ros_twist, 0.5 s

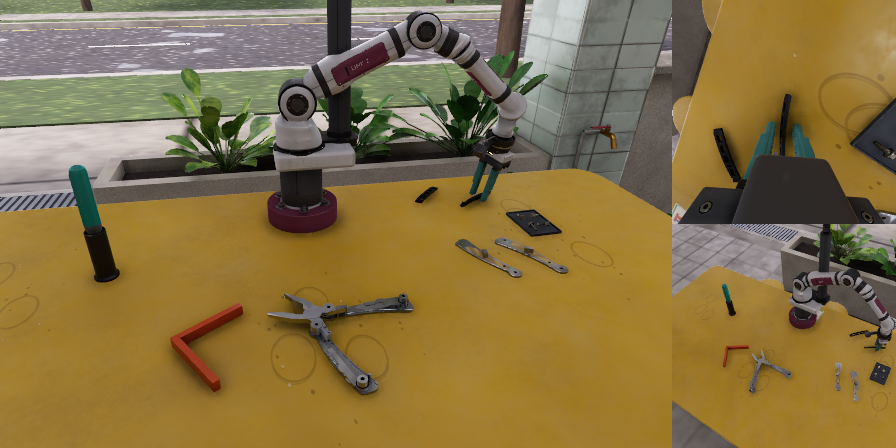R -5 465 22, -19 -10 -98, 86 46 -21, 24. Camera 1041 -95 548, -87 15 -48, 17 99 0

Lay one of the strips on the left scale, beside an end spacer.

twist: {linear: {x: 0.000, y: 0.000, z: 0.003}, angular: {x: 0.00, y: 0.00, z: 0.00}}
gripper: {position: 0.000}
